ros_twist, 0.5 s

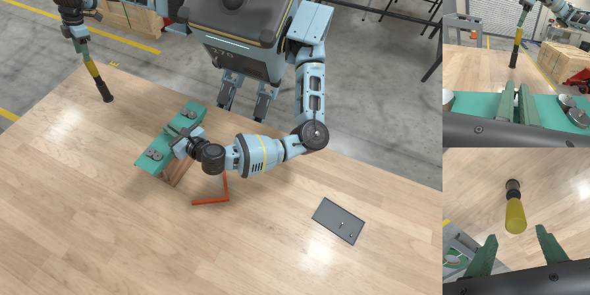R 395 -506 249, 21 -7 -98, 34 94 0, 58. L 518 -43 200, -26 -95 -15, -96 27 -2, 8. Base. Camera 904 369 901, -47 -27 -84, -46 89 -2

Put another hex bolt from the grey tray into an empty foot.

right_twist: {linear: {x: 0.000, y: 0.000, z: 0.000}, angular: {x: 0.00, y: 0.00, z: 0.00}}
right_gripper: {position: 0.058}
left_twist: {linear: {x: 0.000, y: 0.002, z: -0.008}, angular: {x: 0.00, y: 0.00, z: 0.00}}
left_gripper: {position: 0.000}
cmd_vel: {linear: {x: 0.000, y: 0.000}, angular: {z: 0.000}}
